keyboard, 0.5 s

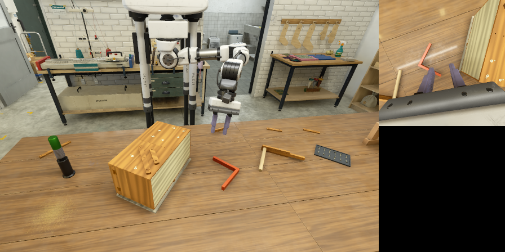R 121 409 612, -14 94 -30, -99 -15 -2, 36. Base. Camera 1380, 1 54 84, 100 -2 0

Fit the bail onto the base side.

> d99 f26 w46 k10 e9
